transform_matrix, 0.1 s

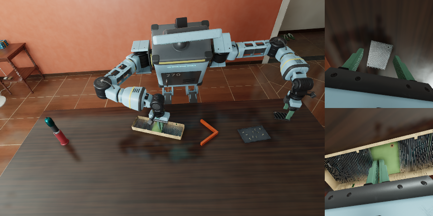R 435 -143 21, -1 0 -100, -30 -95 0, 5. L 375 616 37, 0 0 -100, 96 -29 0, 76. Base. Camera 1164 -58 887, -72 -6 -69, -1 100 -8
right matrix: 0.954 -0.301 -0.008 0.435 -0.301 -0.954 -0.002 -0.143 -0.007 0.005 -1.000 0.021; gripper: 0.005
left matrix: 0.293 0.956 0.001 0.375 0.956 -0.293 -0.001 0.616 0.000 0.001 -1.000 0.037; gripper: 0.076
base: 0.000 0.000 0.000

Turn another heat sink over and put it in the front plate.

right matrix: 0.954 -0.301 -0.007 0.434 -0.301 -0.954 -0.002 -0.147 -0.006 0.004 -1.000 0.022; gripper: 0.007
